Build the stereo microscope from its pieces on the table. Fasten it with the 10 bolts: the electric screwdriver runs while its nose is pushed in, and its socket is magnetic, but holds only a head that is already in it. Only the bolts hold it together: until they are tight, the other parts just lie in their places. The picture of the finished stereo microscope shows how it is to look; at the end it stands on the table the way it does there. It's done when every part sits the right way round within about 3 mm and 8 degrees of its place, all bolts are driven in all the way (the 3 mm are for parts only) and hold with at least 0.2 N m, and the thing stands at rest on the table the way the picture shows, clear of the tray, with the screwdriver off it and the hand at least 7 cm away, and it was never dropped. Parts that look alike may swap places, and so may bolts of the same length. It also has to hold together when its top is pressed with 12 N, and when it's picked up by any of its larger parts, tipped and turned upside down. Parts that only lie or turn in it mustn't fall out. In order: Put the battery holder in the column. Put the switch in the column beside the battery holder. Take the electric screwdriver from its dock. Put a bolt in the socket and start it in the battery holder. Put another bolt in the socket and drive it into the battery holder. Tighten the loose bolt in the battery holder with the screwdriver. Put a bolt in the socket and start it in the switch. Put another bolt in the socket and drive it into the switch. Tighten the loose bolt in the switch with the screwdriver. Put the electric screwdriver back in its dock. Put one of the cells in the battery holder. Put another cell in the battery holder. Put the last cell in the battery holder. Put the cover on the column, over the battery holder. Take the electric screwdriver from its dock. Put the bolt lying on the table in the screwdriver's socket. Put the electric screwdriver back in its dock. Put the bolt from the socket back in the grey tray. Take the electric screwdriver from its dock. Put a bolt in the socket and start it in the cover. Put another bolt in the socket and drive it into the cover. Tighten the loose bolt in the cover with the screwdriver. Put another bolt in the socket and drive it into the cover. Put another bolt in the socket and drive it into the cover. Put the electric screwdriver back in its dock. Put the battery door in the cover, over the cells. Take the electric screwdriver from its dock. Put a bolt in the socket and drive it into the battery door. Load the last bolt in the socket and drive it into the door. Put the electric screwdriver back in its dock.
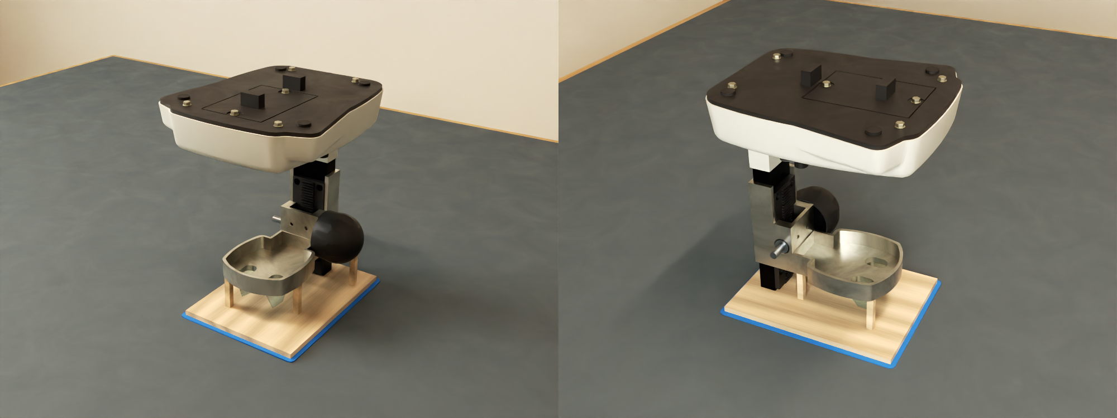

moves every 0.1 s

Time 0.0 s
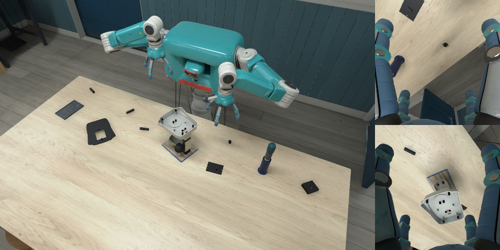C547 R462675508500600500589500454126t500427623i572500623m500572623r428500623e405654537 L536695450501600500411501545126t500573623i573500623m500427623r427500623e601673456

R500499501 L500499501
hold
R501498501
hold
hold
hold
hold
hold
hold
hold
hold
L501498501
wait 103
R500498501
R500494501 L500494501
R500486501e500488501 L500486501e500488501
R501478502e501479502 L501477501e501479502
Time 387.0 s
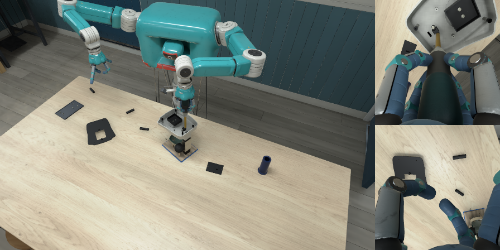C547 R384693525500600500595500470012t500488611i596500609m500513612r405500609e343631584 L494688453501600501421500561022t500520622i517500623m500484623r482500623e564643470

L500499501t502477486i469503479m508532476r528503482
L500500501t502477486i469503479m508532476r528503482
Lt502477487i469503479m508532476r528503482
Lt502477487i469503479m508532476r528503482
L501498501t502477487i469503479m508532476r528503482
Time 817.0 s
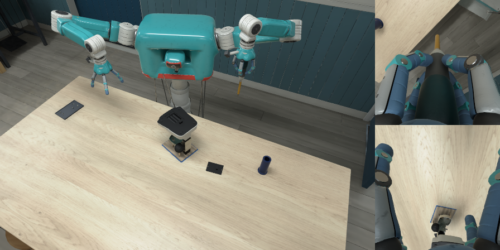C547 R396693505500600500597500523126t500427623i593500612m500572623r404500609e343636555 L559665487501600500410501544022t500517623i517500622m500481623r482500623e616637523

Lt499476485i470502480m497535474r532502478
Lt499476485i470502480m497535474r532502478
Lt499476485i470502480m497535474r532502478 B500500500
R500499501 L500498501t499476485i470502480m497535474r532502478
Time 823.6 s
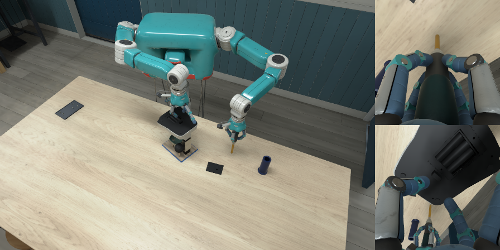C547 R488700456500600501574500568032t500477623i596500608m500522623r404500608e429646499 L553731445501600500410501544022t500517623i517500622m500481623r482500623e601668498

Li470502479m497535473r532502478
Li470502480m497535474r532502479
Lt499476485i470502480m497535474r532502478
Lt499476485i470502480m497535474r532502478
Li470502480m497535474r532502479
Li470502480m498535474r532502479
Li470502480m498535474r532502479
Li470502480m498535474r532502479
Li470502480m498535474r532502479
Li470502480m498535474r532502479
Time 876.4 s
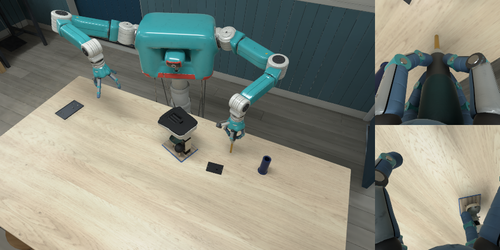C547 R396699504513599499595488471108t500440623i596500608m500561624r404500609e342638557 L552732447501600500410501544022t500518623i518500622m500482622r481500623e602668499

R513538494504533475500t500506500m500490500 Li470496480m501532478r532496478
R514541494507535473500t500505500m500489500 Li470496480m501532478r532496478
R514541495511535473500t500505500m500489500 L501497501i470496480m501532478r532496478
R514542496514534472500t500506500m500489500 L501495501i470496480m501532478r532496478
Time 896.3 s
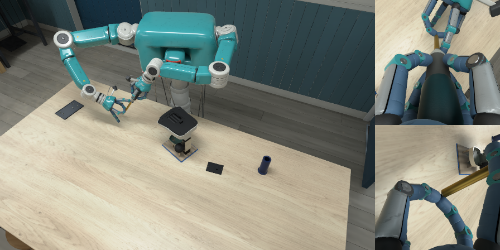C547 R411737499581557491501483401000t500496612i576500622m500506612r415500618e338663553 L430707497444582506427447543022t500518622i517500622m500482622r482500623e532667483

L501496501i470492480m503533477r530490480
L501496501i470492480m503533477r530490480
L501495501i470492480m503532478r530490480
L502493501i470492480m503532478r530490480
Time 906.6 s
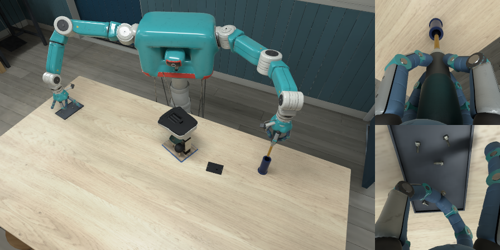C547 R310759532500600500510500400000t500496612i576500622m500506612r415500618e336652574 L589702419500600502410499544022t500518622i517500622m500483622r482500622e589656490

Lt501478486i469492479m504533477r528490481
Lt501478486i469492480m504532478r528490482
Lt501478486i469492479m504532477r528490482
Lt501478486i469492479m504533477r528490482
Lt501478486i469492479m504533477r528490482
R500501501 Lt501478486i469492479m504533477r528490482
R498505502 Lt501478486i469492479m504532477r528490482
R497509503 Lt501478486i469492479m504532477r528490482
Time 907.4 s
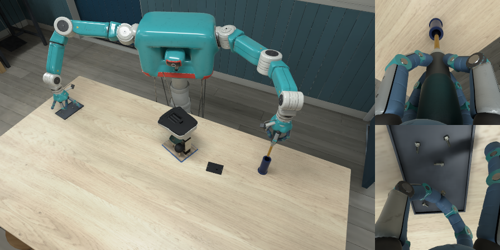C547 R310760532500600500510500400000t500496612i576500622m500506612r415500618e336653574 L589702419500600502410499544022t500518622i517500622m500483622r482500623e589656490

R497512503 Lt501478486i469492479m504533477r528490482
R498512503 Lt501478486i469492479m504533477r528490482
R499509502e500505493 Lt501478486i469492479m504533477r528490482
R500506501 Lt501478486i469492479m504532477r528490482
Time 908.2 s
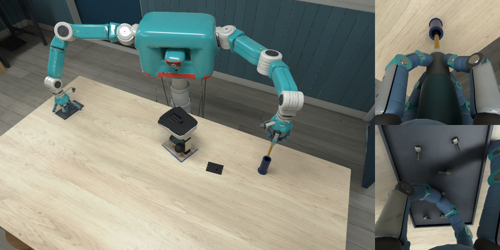C547 R309767533501600500510500400000t500496612i578500621m500506612r415500617e335657570 L589702419499600502410499544022t500518622i517500622m500483622r482500623e589656490

Lt501478486i469492479m504532477r528490482
Lt501478486i469492479m504532477r528490482
Rt500510492m500482483 Lt501478486i469492479m504533477r528490482
Rt500505496i499500501m500491492 Lt501478486i469492479m504533477r528490482
Rt500499500i500500501m500500501 Lt501478486i469492479m504533477r528490482
Rt500498500i499500500m500502500 Lt501478486i469492479m504533477r528490482
Rt500497500i500500499m500503500 Lt501478486i469492479m504532477r528490482
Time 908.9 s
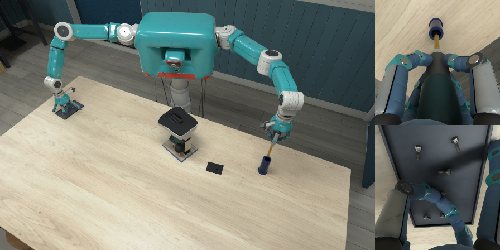C547 R309767533501600500510500400000t500495612i578500621m500506612r415500617e335657570 L589702419499600502410499544022t500518622i517500622m500483622r482500623e589656490

Rt500496500i499500500m500505500 Lt501478486i469492478m504532477r528490482
Rt500492500i506500497m500507500r498500499 Lt501478486i469492479m504533477r528490482
Rt500494499i508500496m500505499r492500494 Lt501478486i469492479m504533477r528490482
Ri513500492 Lt501478486i469492478m504533477r528490482
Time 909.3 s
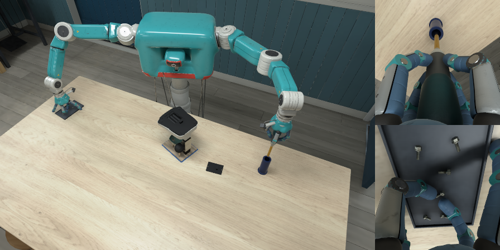C547 R309767533501600500510500400009t500489612i580500619m500511612r414500617e335657570 L589702419499600502410499544022t500518622i517500622m500483622r482500623e589656490

Ri513500492m500501500r493500494 Lt501478486i469492478m504533477r528490482
Ri511500492r493500494 Lt501478486i469492478m504532477r528490482
Ri509500493r496500497 Lt501478486i469492478m504532477r528490482
Ri504500497 Lt501478486i469492478m504533477r528490482
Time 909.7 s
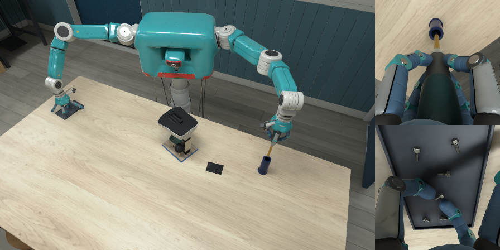C547 R309767533500600500510500400013t500487611i595500609m500513611r406500610e335657570 L589702419500600502410499544022t500518622i517500622m500483622r482500623e589656490

R500498501i501500499r498500498 Lt501478486i469492478m504533477r528490482
R500497501 Lt501478486i469492478m504533477r528490482
R500494502 Lt501478486i469492478m504533477r528490482
R500491502 Lt501478486i469492478m504533477r528490482
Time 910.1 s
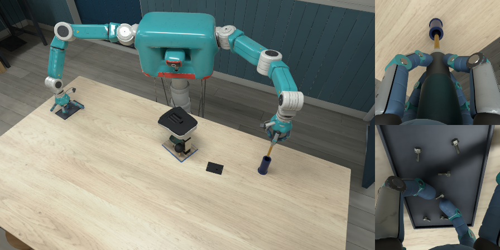C547 R309767533500600500510500400013t500487611i596500608m500513611r404500609e336657570 L589702419500600502410499544022t500518622i517500622m500483622r482500623e589656490

R498487500 Lt501478486i469492478m504533477r528490482
R497484497 Lt501478486i469492478m504533477r528490482
R496484496 Lt501478486i469492478m504533477r528490482
R495485496 Lt501478486i469492478m504533477r528490482
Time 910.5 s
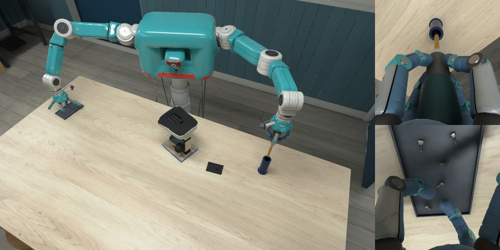C547 R308761532500600500510500400013t500487611i596500608m500513611r404500609e336654572 L589702419500600502410499544022t500518622i517500622m500483622r482500623e589656490

R496489497 Lt501478486i469492478m504533477r528490482
R498494499 Lt501478486i469492478m504533477r528490482
Lt501478486i469492478m504533477r528490482
Lt501478486i469492478m504533477r528490482
Lt501478486i469492478m504533477r528490482
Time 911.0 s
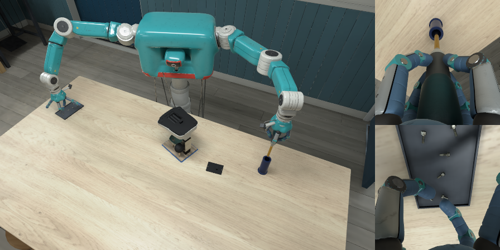C547 R307759531500600500510500400013t500487611i596500608m500513611r404500608e336653573 L589702419500600502410499544022t500518622i517500622m500483622r482500623e589656490

Lt501478486i469492478m504533477r528490482
Lt501478486i469492478m504533477r528490482
Lt501478486i469492478m504533477r528490482
Lt501478486i469492478m504533477r528490482
Lt501478486i469492478m504533477r528490482
Lt501478486i469492478m504533477r528490482
Lt501478486i469492478m504533477r528490482
Lt501478486i469492478m504533477r527490482
Lt501478486i469492478m504533477r527490482
Lt501478486i469492478m504533477r527490482
Lt501478486i469492478m504533477r527490482
Lt501478486i469492478m504533477r527490482
Lt501478486i469492478m504533477r527490482
Lt501478486i469492478m504533477r527490482
Lt501478486i469492478m504533477r527490482
Lt501478486i469492478m504533477r527490482
Lt501478486i469492478m504533477r527490483
Lt501478486i469492478m504533477r527490483
Lt501478486i469492478m504533477r527490483
Lt501478486i469492478m504533477r527490483
Lt501478486i469492478m504533477r527490483
Lt501478486i469492478m504533477r527490483
Lt501478486i469492478m504533477r527490483
Lt501478486i469492478m504533477r527490483
Lt501478486i469492478m504533477r527490483
Lt501478486i469492478m504533477r527490483
Lt501478486i469492478m504533477r527490483
Lt501478486i469492478m504533477r527490483
Lt501478486i469492478m504533477r527490483
L500500501t501478486i469492478m504533477r527490483
L500506502t501478486i469492478m504533477r527490483
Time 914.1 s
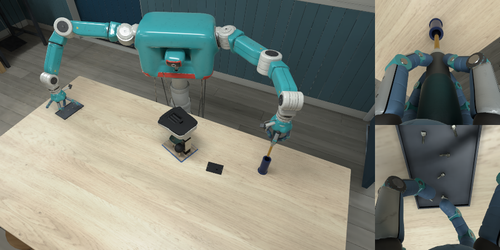C547 R307759531500600500510500400013t500487611i596500608m500513611r404500608e336653573 L589702419500600502410499544022t500518622i517500622m500483622r482500623e589657490

L500513502t501478486i469492478m504533477r527490483
L501518501t501478486i469492478m504533477r527490483
L500521500t501478486i469492478m504533477r527490483
L500525502t501478486i469492478m504533477r527490483
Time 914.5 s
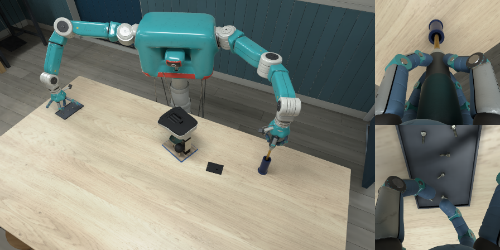C547 R307759531500600500510500400013t500487611i596500608m500513611r404500608e336653573 L589709419500600502410499544022t500518622i517500622m500483622r482500623e590661490

L499529503500501499500t501478486i469492478m504533477r527490483
L500533503i468492478m504533477r527490483
L499531501500500500500t501478486i468492478m504533477r527490483
L499525501i469492478m504533477r527490483
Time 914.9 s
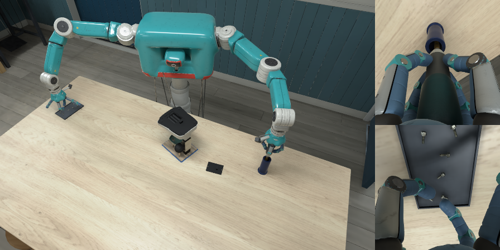C547 R307759531500600500510500400013t500487611i596500608m500513611r404500608e336653573 L589725419500600503410499544022t500518622i517500622m500483622r482500623e590668491

L499517501t501478486i469492478m504533477r527490483
L500510501t501478486i469492478m504533477r527490483
L500506501t501478486i469492478m504533477r527490483
L500506501t501478486i469492478m504532477r527490483
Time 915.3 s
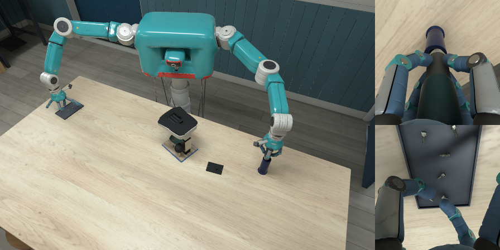C547 R307759532500600500510500400013t500487611i596500608m500513611r404500608e336653573 L588731419500600502410499544022t500518622i517500622m500483622r482500622e589671490

L500507501t501478487i470492479m505531479r527490483
Lt501478487i470491480m504531479r527490483
L500507501t501478487i470491480m505531479r527490483
Lt501478486i470491479m504532478r527490483
R501498499 Lt501478486i470491479m504532478r527490483
L500508501t501482490i474494484m502526484r524493487
Lt500493497i490497496m502511496r509497497
Lt500501500i501500500m500499500r499500500
Lt500502500i502500500m500498500r498500500
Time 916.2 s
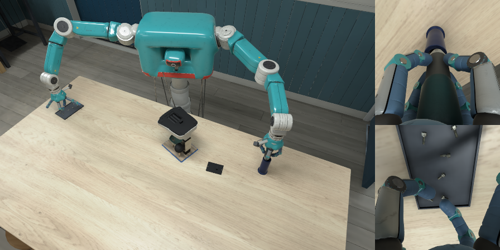C547 R307759532500600500510500400013t500487611i596500608m500513611r404500608e336653572 L588731419500600502410499544025t500520622i519500622m500481623r480500623e589671490

Lt500503500i503500500m500497500r497500500
Lt500504500i503500500m500497500r497500500
Lt500512500i513500500m500487500r488500500
Lt500519501i520500501m500480501r480500500
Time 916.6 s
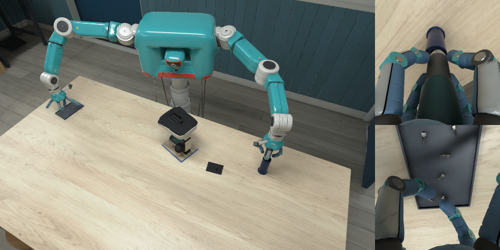C547 R307759532500600500510500400013t500487611i596500608m500513611r404500608e336653572 L588731419500600501410499544041t500528622i525500623m500474623r474500623e589671490

Lt500524501i526500501m500475500r475500500
Lt500517500m500481500
hold
Lt500503500
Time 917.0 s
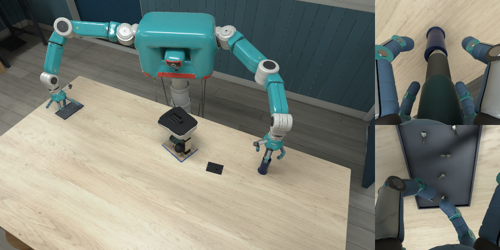C547 R307759532500600500510500400013t500487611i596500608m500513611r404500608e336653572 L588731419500600501410499544081t500548623i547500624m500454623r453500623e589671490

hold
hold
hold
hold
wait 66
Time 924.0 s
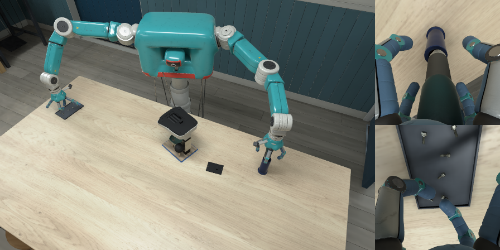C547 R307759532500600500510500400013t500487611i596500608m500513611r404500608e336653572 L588731419500600501410499544083t500549623i548500623m500452623r452500623e589671490

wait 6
L501502502
L501496502
L501494501
hold
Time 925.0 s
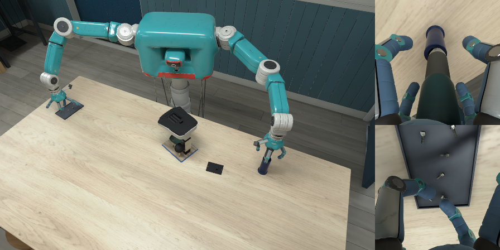C547 R307759531500600500510500400013t500487611i596500608m500513611r404500608e336653572 L589730419500600502410499544083t500549623i548500623m500452623r452500623e590670491

hold
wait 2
Rt500500501
Rt500492507m500508506
Rt500474514m500527514
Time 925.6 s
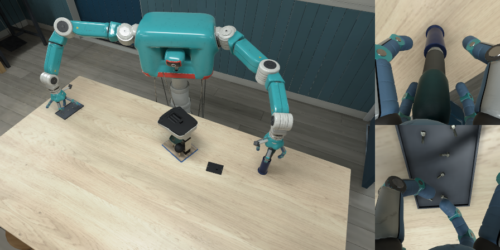C547 R307759531500600500510500400013t500487612i596500608m500513612r404500608e336653573 L589730420500600502410499544083t500549623i548500623m500452623r452500623e590670491

Rt500452513m500548513
Rt500451506m500550506
Rt500467499m500535499
Rt500483496m500519496
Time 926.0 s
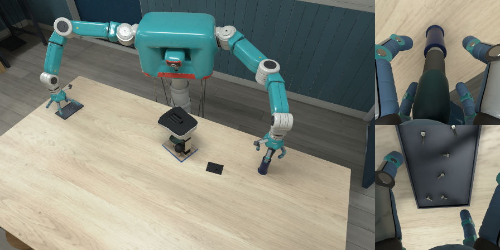C547 R307759531500600500510500400117t500434626i596500608m500565626r404500608e336653572 L589730420500600502410499544083t500549623i548500623m500452623r452500623e590670491

hold
hold
hold
Rt500499500
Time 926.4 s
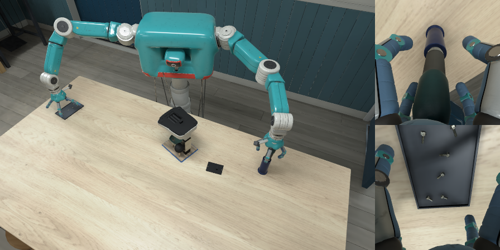C547 R307759531500600500510500400126t500428623i596500608m500572623r404500608e336653572 L589730420500600502410499544083t500549623i548500623m500452623r452500623e590670491

Rt500504500m500496500
R503495500t500513500m500488500
R507490498500498500500m500488500
R518484493500493500500t500510500m500489500
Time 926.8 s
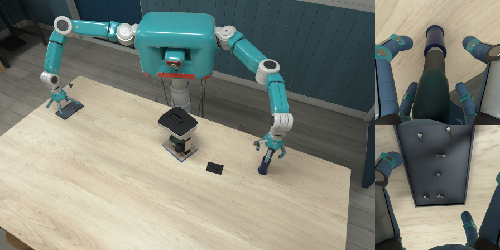C547 R310756531500600501512501401108t500439623i596500608m500561623r404500608e336652573 L589730420500600502410499544083t500549623i548500623m500452623r452500623e590670491

R530481487499489500500t500507500m500489500
R540481482499486500500t500505500m500489500
R546482481500484500500t500505500m500489500
R548481482500483500500t500505500m500489500
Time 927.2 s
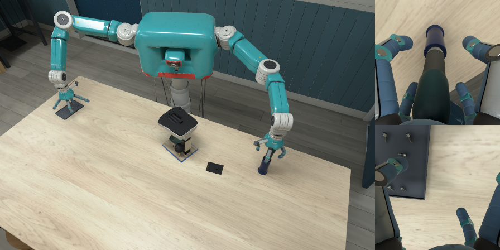C547 R327749523500600500534500406089t500446623i596500608m500549623r404500608e337647576 L589730420500600502410499544083t500549623i548500623m500452623r452500623e590670491

R548479483500483500500t500507500m500488500
R547481483500483500500t500508500m500488500
R547483481500483499500t500508500m500488500
R548482479500483499500t500508500m500488500
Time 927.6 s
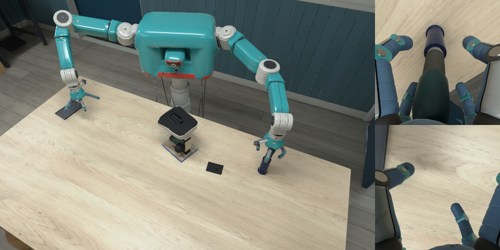C547 R348741515500600500557500418067t500455623i596500608m500535624r404500608e337646574 L589730420500600502410499544083t500549623i548500623m500452623r452500623e590670491

R547481480500483500500t500508500m500487500
R549480480500483500500t500512500m500489500e501502476
R551480480500483499500t500512500m500494500
R551481481500483500500t500512500m500496500
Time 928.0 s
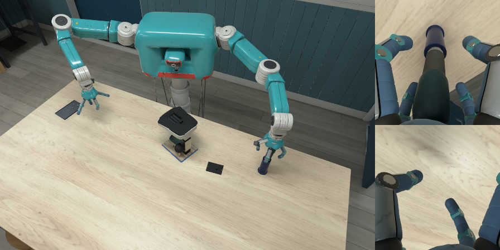C547 R370733506500600500576500435043t500468623i596500608m500524624r404500608e338647565 L589730420500600502410499544083t500549623i548500623m500452623r452500623e590670491

R550481483500483500500t500505500m500497499
R549481482500483499500t500505498i498500502m500490496r502500501
R548482482500483499500t500510496i495500504m500482492r505500504
R547481483500483500500t500514494m500479489r505500504
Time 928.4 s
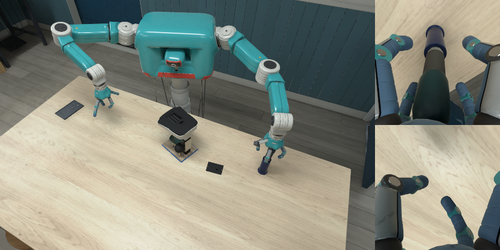C547 R391726498500600500590500456021t500478621i594500611m500512619r407500611e341650549 L589730420500600502410499544083t500549623i548500623m500452623r452500623e590670491

R548479483500483500500i495500504m500485492r505500504
R548479482500483500500t500497503i504500497m500514506r496500497e522498457
R547480480500483500500r495500496
R547480480500483499500
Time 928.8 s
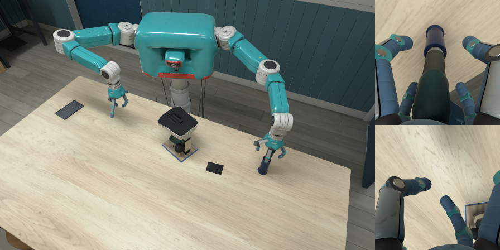C547 R411718490500600500598500481025t500479622i595500609m500518622r405500609e350650530 L589730420500600502410499544083t500549623i548500623m500452623r452500623e590670491

R547480480500483499500
R546481480499483500500
R545482480499483500500
R545483480500483500500
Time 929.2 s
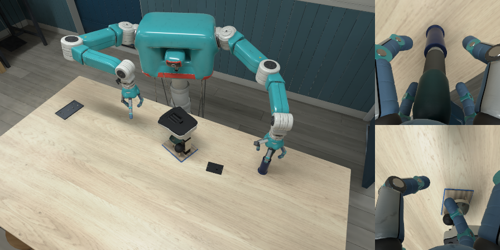C547 R431710481500600500600500507032t500478623i596500609m500522623r404500608e365649514 L589730420500600502410499544083t500549623i548500623m500452623r452500623e590670491

R545483481500483500500
R547485481499483500500
R547487481499483500500
R548489481500482499500
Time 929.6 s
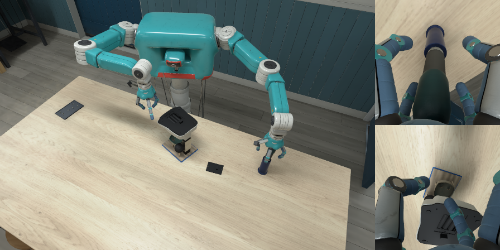C547 R452705472500600500595500532032t500478623i596500609m500523623r404500608e384648503 L589730420500600502410499544083t500549623i548500623m500452623r452500623e590670491

R549489481500482499500
R551490481499482500500
R552490480499482500500
R552490479499483500500
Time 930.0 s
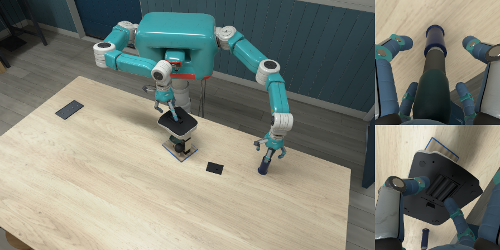C547 R471701464500600501584499554032t500478623i596500609m500523623r404500608e407648497 L589730420500600502410499544083t500549623i548500623m500452623r452500623e590670491

R549490479499483500500
R539496484499486500500
R528503489499490499500
R514506494499495499500
